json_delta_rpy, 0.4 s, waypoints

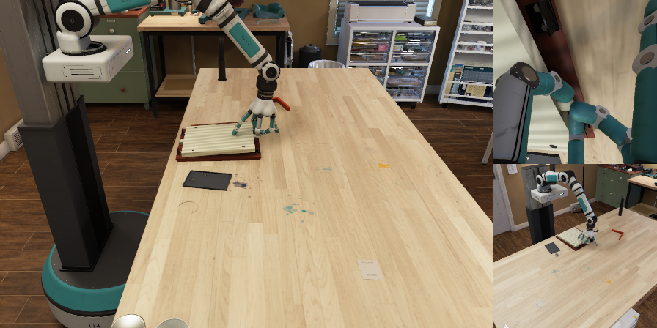R 653 42 799, -13 -10 -99, 42 -91 4, 10, tips 0 -15 134, 98 -32 141, 2 2 125, -11 18 136, -89 -29 145. Base. Camera 629 -1349 1505, -1 86 -52, 100 2 0

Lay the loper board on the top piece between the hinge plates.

{"arm": {"position": {"x": 2.5, "y": 0.5, "z": -13.9}, "rotation": {"roll": -0.1, "pitch": 0.2, "yaw": 0.1}, "grip": 0.00, "thumb": {"thumb_x": -1.0, "thumb_y": 12.0, "thumb_z": -10.0}, "index": {"index_x": 2.8, "index_y": -0.7, "index_z": -1.7}, "middle": {"middle_x": 0.0, "middle_y": 0.0, "middle_z": 1.0}, "ring": {"ring_x": 11.1, "ring_y": -20.0, "ring_z": -19.1}, "little": {"little_x": -0.1, "little_y": -0.1, "little_z": -0.1}}, "base": {"forward": 0.0, "left": 0.1, "turn_left": 0.0}}
